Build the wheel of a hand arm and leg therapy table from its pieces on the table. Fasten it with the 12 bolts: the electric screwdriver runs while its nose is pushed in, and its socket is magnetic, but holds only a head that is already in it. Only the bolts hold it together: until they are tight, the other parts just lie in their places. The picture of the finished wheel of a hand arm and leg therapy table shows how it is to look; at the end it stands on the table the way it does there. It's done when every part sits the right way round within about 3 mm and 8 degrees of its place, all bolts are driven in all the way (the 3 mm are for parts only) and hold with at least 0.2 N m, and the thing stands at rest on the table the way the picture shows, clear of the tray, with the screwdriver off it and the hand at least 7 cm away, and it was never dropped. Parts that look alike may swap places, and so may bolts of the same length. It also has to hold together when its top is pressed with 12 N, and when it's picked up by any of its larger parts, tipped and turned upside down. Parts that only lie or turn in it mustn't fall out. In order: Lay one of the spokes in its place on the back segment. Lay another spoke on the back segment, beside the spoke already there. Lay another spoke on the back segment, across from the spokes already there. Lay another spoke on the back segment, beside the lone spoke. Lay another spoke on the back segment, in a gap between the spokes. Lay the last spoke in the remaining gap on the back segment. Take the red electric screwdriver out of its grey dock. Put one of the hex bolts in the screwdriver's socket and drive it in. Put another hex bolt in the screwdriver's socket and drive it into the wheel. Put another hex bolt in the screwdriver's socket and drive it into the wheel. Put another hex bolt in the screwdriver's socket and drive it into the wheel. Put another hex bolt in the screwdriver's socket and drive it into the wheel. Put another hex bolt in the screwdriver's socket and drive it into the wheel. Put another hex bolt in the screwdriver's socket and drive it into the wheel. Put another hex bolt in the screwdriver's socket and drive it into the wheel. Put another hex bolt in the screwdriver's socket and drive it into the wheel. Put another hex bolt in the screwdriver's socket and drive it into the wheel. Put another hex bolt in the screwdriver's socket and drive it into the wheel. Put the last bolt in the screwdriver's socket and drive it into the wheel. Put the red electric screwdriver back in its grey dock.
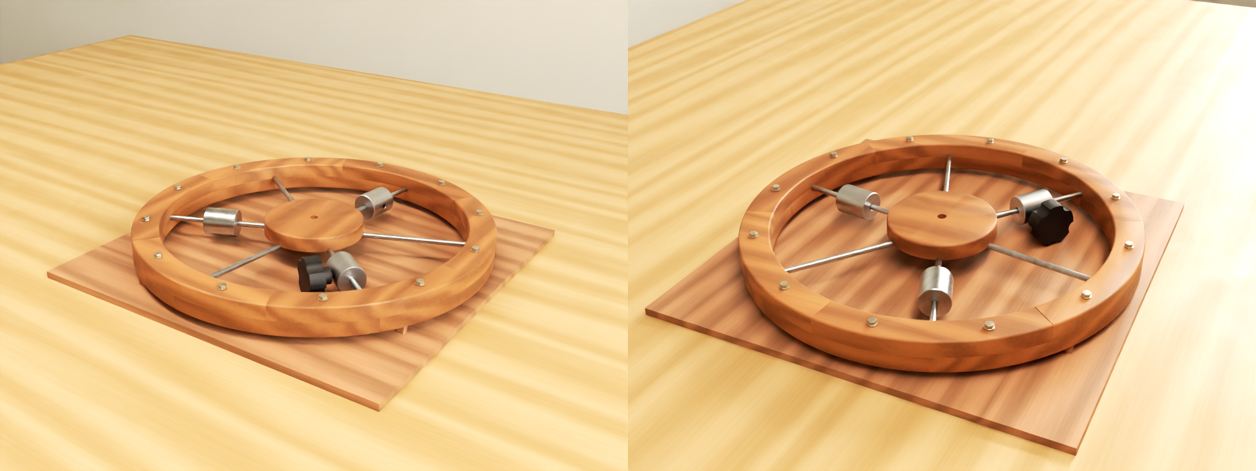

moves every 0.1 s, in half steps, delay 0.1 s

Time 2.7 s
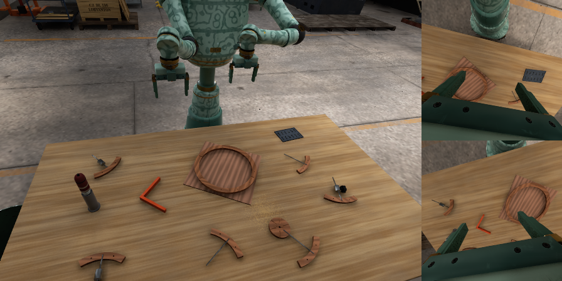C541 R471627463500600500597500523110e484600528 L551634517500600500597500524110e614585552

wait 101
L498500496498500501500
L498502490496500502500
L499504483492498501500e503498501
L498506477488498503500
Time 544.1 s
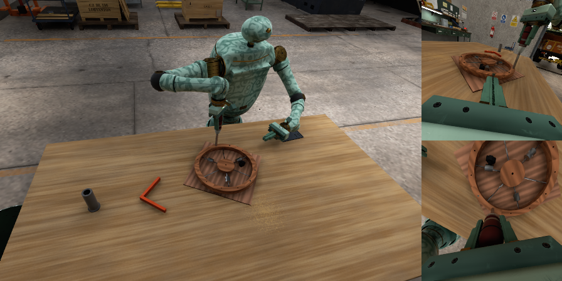C541 R525678479509599494449499414035e452633505 L588699484417509445444500583002e660693581

R499498503502498499500
R499492503502496499500
R499490503502496499500
R499486503502496499500
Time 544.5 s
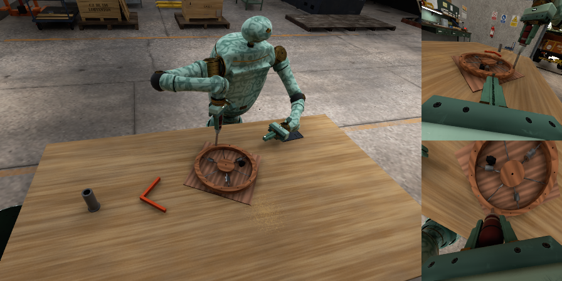C541 R525677479509599494450500413035e452633505 L588699484417509445444500583002e660693581

hold
R501492502
hold
hold
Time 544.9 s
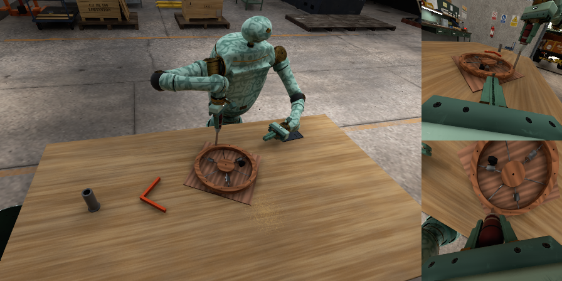C541 R525675479510599496452501412035e452633505 L588699484417509445444500583002e660692581

hold
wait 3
R503490501
R508480503
R524476504
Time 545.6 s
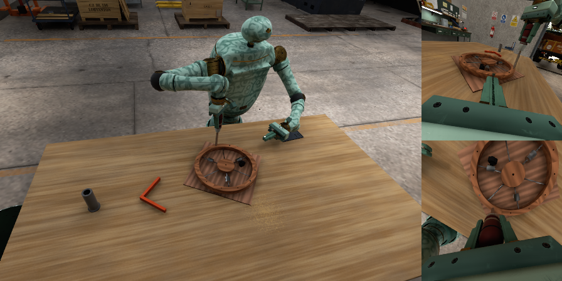C541 R525674479510599496452501412035e453632505 L588699484417509445444500583002e660693581

R545482508498502501500
R561492508498504501500e545472458
R565504508500506500500 Le504498498
R553506506e543482465
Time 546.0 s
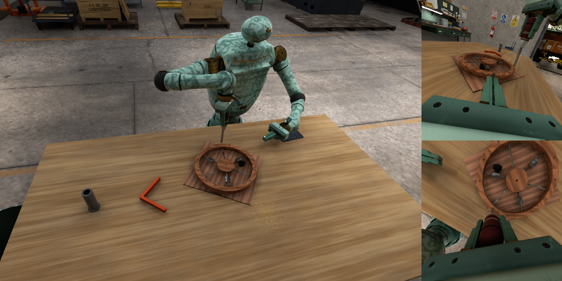C541 R535672480509599495450500413035e462628496 L588699484417509445444500583002e660692581

R537506503 Le506504499
R519498502
hold
hold
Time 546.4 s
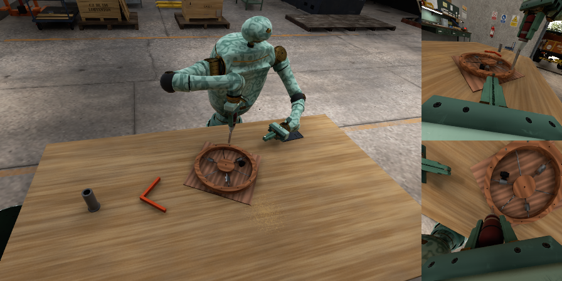C541 R542673481509599495449500414035e466627493 L588699484417509445444500583002e661692581

hold
hold
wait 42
R501498502
R502504499
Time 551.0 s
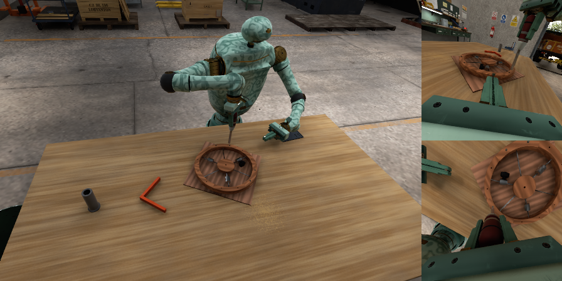C541 R542673481509599495449500414035e466627493 L588699484417509445444500583002e661692581

R503506497
R505506496
R505504498
R503502501
